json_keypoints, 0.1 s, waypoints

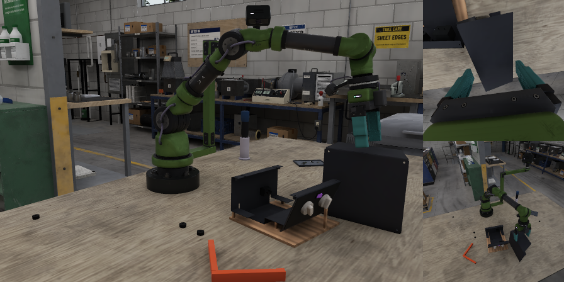R 553 122 203, 18 0 -98, -1 100 0, 94. Camera 821 -805 378, -62 76 -20, 77 64 0
{"arm": {"points": [532.3, 122.7, 321.3, 553.7, 65.7, 203.4, 552.9, 179.1, 203.0]}}

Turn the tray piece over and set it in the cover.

{"arm": {"points": [534.5, 123.5, 306.3, 555.9, 66.4, 188.5, 555.1, 179.5, 187.9]}}
